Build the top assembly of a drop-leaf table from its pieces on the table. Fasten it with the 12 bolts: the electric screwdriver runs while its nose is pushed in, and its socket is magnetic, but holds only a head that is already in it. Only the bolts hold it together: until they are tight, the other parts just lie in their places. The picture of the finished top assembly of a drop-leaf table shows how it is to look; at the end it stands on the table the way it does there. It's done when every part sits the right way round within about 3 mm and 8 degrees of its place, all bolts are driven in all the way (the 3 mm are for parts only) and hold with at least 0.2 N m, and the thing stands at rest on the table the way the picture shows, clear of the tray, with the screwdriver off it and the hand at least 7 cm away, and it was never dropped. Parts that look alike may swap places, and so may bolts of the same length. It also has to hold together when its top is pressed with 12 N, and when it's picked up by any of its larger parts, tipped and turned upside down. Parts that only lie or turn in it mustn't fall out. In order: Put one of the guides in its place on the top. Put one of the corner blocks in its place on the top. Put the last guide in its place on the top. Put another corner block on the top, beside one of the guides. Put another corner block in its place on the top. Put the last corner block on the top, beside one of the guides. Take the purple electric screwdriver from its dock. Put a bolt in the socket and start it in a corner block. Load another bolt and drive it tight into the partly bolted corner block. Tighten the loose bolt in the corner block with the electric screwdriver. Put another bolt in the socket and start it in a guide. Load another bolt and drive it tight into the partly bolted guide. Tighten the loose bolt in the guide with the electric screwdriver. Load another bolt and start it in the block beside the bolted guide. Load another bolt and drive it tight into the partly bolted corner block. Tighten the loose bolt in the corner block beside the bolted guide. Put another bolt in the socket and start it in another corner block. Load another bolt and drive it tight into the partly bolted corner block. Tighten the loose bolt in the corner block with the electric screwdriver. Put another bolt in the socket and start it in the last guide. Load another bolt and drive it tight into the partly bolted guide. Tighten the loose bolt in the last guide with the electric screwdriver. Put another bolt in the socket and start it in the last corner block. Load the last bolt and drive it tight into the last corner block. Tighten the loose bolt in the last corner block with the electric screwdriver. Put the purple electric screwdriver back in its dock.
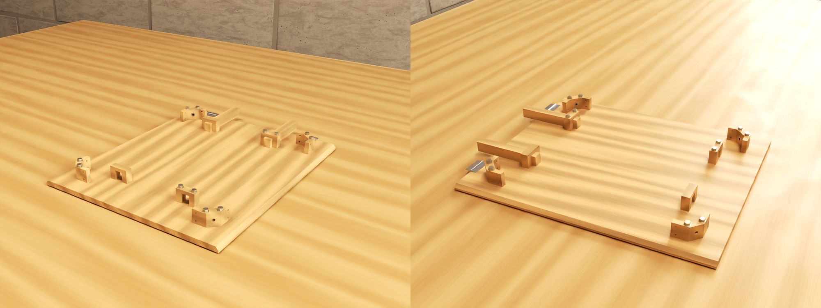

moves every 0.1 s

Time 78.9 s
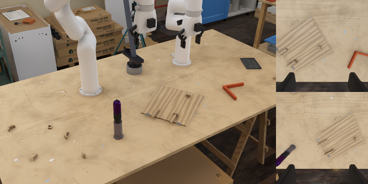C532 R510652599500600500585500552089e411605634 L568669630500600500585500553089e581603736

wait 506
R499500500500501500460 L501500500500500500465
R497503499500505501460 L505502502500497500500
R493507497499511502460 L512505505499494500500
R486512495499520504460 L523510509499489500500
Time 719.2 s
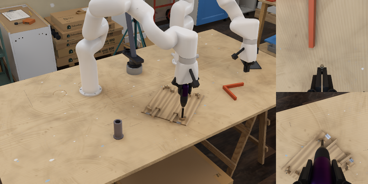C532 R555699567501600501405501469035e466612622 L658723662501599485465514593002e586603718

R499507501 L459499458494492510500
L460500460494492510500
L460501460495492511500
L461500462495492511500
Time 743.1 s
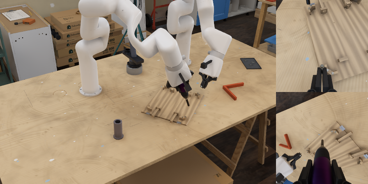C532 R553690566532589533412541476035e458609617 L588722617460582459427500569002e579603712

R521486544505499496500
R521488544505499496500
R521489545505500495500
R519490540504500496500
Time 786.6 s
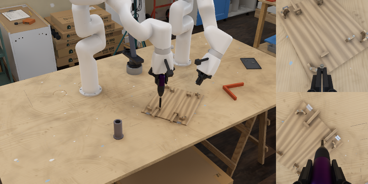C532 R529697588501600500405501468035e440602637 L583722626451582470448500585002e578603715

hold
hold
hold
hold
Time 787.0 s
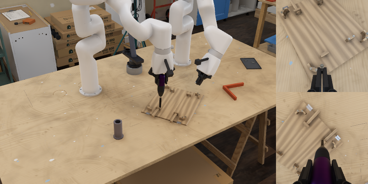C532 R529697588501600500405501468035e440602637 L583722626451582470448500585002e578603715

hold
hold
R499503501
R499502501
R499501501
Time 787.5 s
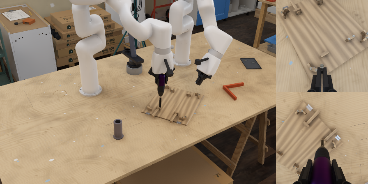C532 R529697588501600500405501468035e440602637 L583722626451582470448500585002e578603715

R499501500
hold
hold
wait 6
R498502499501500499500
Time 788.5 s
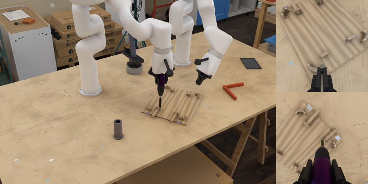C532 R529697588501600501405501468035e440602637 L583722626451582470448500585002e578603715

R494501496503500496500
R489501492505500492500
R483502490507500488500
R480504488509500486500
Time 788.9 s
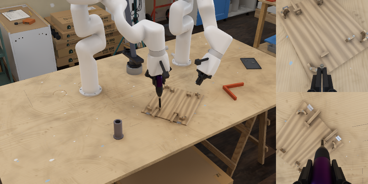C532 R525697585511599507406513468035e436602639 L583722626451582470448500585002e578603715

R479505487509500486500
R481506488508500487500
R483506490507501489500
R487505492505501492500
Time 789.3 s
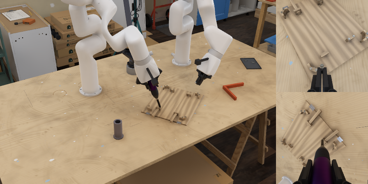C532 R517699581531593519411536472035e431602641 L583722626451582470448499585002e578603715

R492503494503500495500
R496501496
R498499498500500501500
R499497499
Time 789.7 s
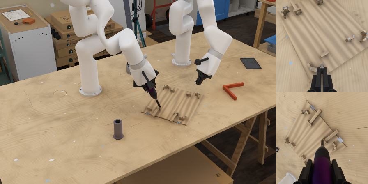C532 R515700579536591522413541473035e431602640 L583722626451582470448499585002e578603715

R500496500
R501495500
hold
R501497500
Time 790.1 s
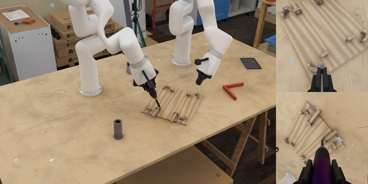C532 R515699579535591522413540473035e431602641 L583722626451582470448499585002e578603715

hold
hold
hold
hold
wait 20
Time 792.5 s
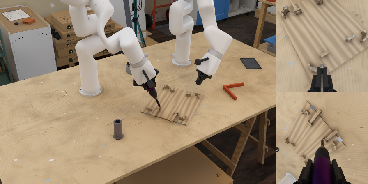C532 R515699579535591522413541473035e431602641 L583722626451582470448500585002e578603715

R500493500e495500499
R501487501
R511478507501502499500
R522476517503504498500
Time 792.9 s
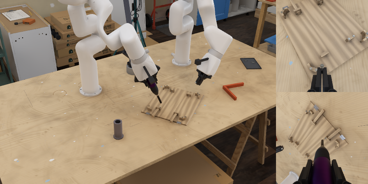C532 R518693581537590522412541475035e428602642 L583722626451582470448499585002e578603715

R533477526505505497500
R538481530506506497500
R542488534507506497500
R542491534506507497500
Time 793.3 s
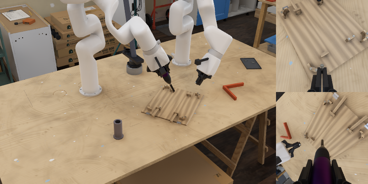C532 R534686594542587526413547487035e429602642 L583722626451582470448499585002e578603715

R543493533506507497500
R544493533507507497500
R540494530506506497500
R534494525505506497500
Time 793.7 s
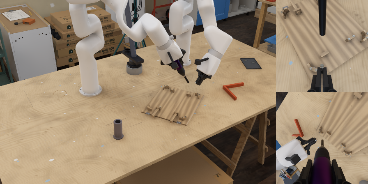C532 R552684607548583529413550499035e435602640 L583722626451582470448499585002e578603715

R524500517
R515505509502502498500
R505506503
hold
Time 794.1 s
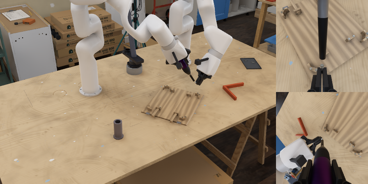C532 R557685610550581530414552503035e439602638 L583722626451582470448500585002e578603715

R500499500
hold
hold
hold
R500499500
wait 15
L498498498
L496497497
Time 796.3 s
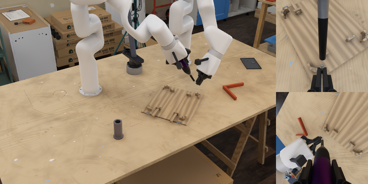C532 R558685610550581530414552503035e439602638 L583721626451582470447499585002e578603715

L496496497
L498497499
L499496499
L498496499
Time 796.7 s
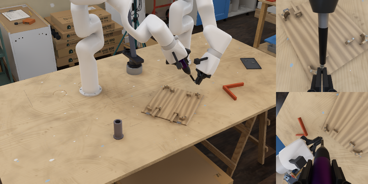C532 R558685610550581530414552503035e439602638 L582720625451582470448499585002e577602715

L498497499
L498498500
L499498500
hold
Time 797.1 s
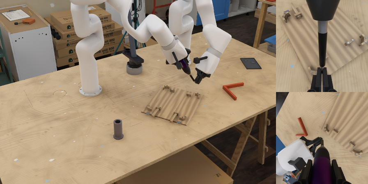C532 R558685610550581530414552503035e439602638 L581719625451582470448500585002e576602716

L499499500
L499498499
hold
hold
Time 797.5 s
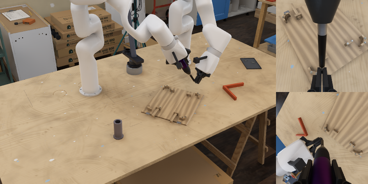C532 R558685610550581530415552503035e439602638 L581718625451582470448499585002e575602716

L499498499
hold
L499498499
hold
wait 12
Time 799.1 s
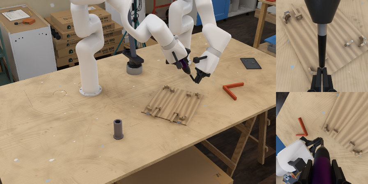C532 R557685610550581530414552503035e439602638 L581718625451582470448499585002e575602717

hold
R500501501499498499500
R500501501496492497500
R499502501492486495500
R500501501489482493500
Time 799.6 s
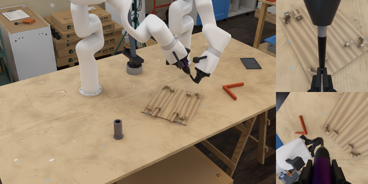C532 R557685610550581530417555491035e439602638 L580718625451582471448499585002e575602717

R500500500488479492500
R501500500488478492500
R501500500488478492500
R501500501487478492500
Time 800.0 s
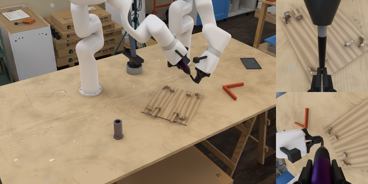C532 R557685610550581531431559457035e439602638 L581718625451582470448500585002e575602717

R500500500487478492500
R500500500488479492500
R500500500488479492500
R500500501488479492500
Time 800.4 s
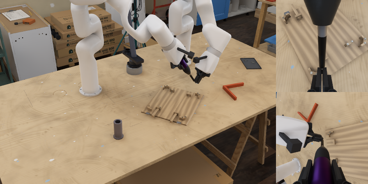C532 R557685610550581531456555429035e439602638 L581718625451582470448500585002e575602717

R500500501488480492500
R500500501490482493500
R500500501493487495500
R500500501499498499500
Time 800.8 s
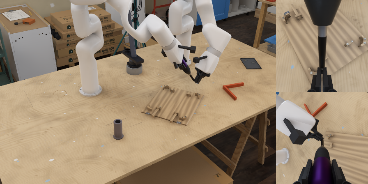C532 R557685610550581531481545413035e439602638 L581718625451582470448500585002e575602717

R500500501504506502500
hold
R500500500502502501500
hold
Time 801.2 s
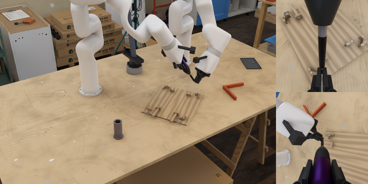C532 R557685610550581531475548416035e439602638 L581718625451582471448499585002e575602717

hold
hold
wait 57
L500500500500500500514
L499500500500500500506
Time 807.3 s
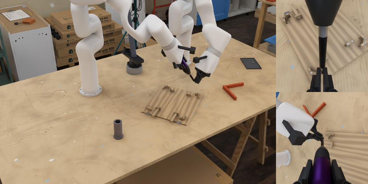C532 R557686611550581531475548416035e439602638 L581718625451582470448500585010e575602717

L499500500
hold
R500497498 L501499501
R498493497 L504495503
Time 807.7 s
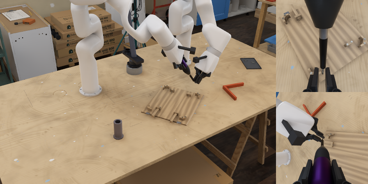C532 R557685611549581531475548416035e439602638 L580717625451582471448499585012e575602717

R493489494500500500500 L511490504
R485487488497500504500 L524491505500501498500
R476491483494500509500 L537494505501501495500
R472494481492500512500 L547499505502502493500
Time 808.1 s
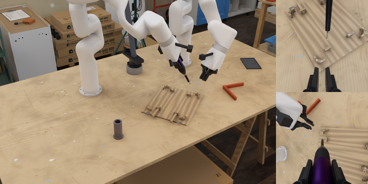C532 R550681606542587527471541413035e435602640 L592714627455585471449502586012e575602718

R470499480491500514500 L552502505503503492497
R470501480490500516500 L556504508503503491505
R470501479490500516500 L558502510502503490500
R471501480490500516500 L555502516503504490500
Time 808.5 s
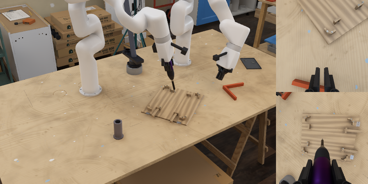C532 R537682598522596514464522409035e433602641 L615716630464590476453505588007e581603715

R470504480490500516500 L553502521503504490514
R473508482490500515500 L550501528503503490500
R476514484492500513500 L547501534503503491500
R484515491495499508500 L542501538504504491493
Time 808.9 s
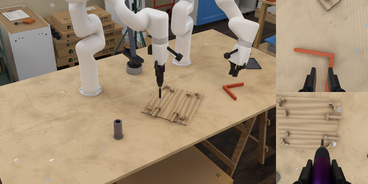C532 R527686591503600502461503408035e434602641 L635716642476595481459507591021e585603716

R492513496497499504500 L538502539504504491500
L538501541503503491500
R499502500 L539501543503503491500
R500499500 L537499542504504491500
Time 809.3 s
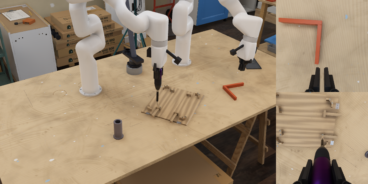C532 R525689590501600501462501407035e435602641 L652717659488598486465508593007e584603718

L535499543504504491500
L535501546504503491500
L533503546504503492500
L532504548504503492500
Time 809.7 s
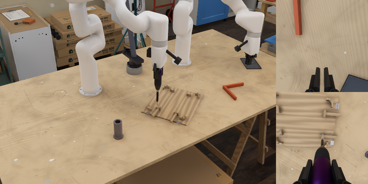C532 R526689590501600501462501407035e435602641 L666717678499600492470507595007e585603721

L529504547504504491500
L526506549505504491500
L522507549505504491500
L518509553505503491500
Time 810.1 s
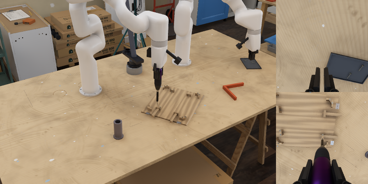C532 R526689590501600501462501407035e435602641 L677720698511599498476505597007e586603723

L513510554504503492500
L509510555504504492500
L505511553504503492500
L503513545504503493500
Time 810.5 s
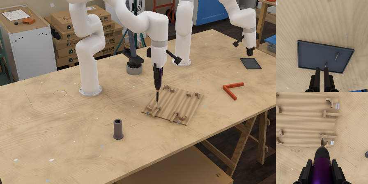C532 R526689590501600501462501407035e435602641 L681724720522598502481502598007e587603725

L503514535503502495500
L502514519502501497500
L501513509
L500508500
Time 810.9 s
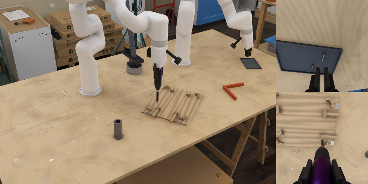C532 R526689590501600501462501407035e435602641 L682730728525597504483500599007e591604726

L500504501
hold
hold
hold
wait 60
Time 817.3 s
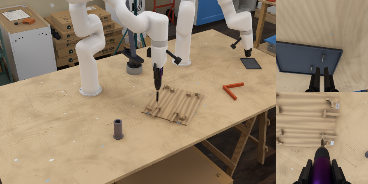C532 R526689590501600501462501407035e435602641 L682730728525597504483500598007e592604726

R499500500 L501504500
R499502500 L501509500
R499503500 L501513501e514504502
R499502500 L502514502
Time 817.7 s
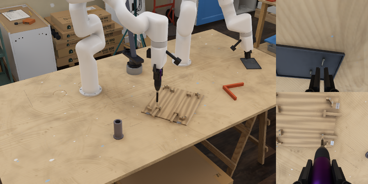C532 R525690590501600501462501407035e435602641 L682734728525597505483500598007e596605726

R499501500 L502512502
R500501500 L501509500
R500501500 L501504501
R500501501 L500503501
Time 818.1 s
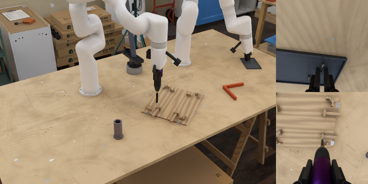C532 R525691590501600501462501407035e435602641 L683737728525597504483500599007e600606726

R500500500 L500502500
R500500500 L500502500
L500501500
R500501500 L500502501
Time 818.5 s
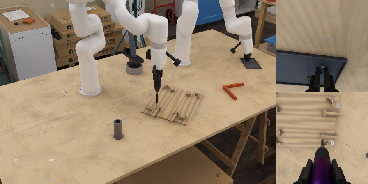C532 R525692590501600501462501407035e435602641 L683738729525597504483500599007e600606726

hold
R500501501
R500501501 L500501500
hold
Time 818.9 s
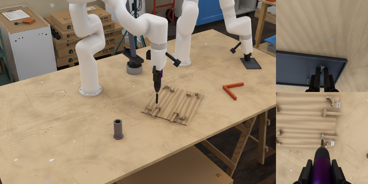C532 R525692591501600501462501407035e435602641 L683738729525597504483500598007e601607726

R500500500 L499501500
L499501500500500500495
hold
hold
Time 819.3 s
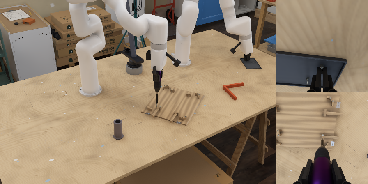C532 R525693591501600501462501407035e435602641 L683738729525597504483500598003e601607726

L500501499
hold
hold
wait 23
R500500500 L500498500
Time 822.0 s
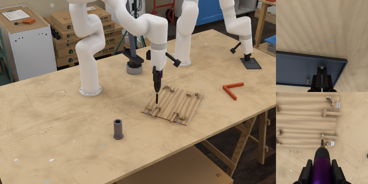C532 R525693591501600501462501407035e435602641 L683738729525597504483500598002e601607726

R500501500 L500492500
R500503500 L500484496
R500505500 L500479485498498501500
R500505500 L497480471496496503500
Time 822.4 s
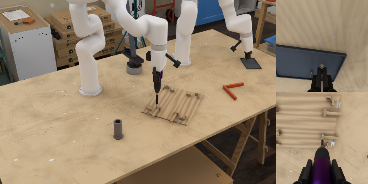C532 R525694591501600501462501407035e436602640 L682733726525597504482501598002e596605726

R500503500 L496482457494494504500
R501501500 L494486449493492505500
R501501500 L492489447493492506500
R500501500 L489489447492492506500
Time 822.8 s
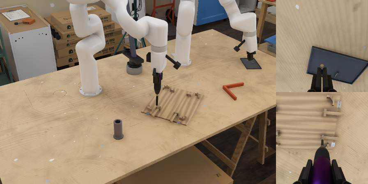C532 R525696591501600501462501407035e436602640 L679727707518598497471508595002e590603724

R500501500 L485490448492492506500
R500501500 L480492449492492507500
R500502500 L476493448493492507500
R499503500 L472494450493491507500
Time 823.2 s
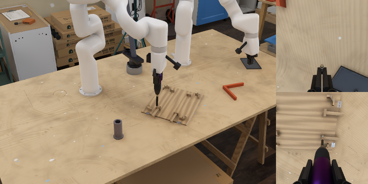C532 R525696591501600501462501407035e436602640 L671723685510599488459515590002e586603722

R499504500 L470497452493491507500
R498506501 L469499454493491508500
R498507501 L467500456493492508500
R498506500 L467499458493492507500
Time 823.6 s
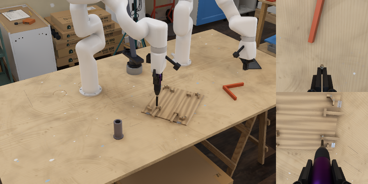C532 R525697591501600501462501407035e436602640 L658722666502598480446518582002e583602720

R499506500 L465500457494492507500
L463501455494492508500
L465501459494492508500
L464501460494492509500
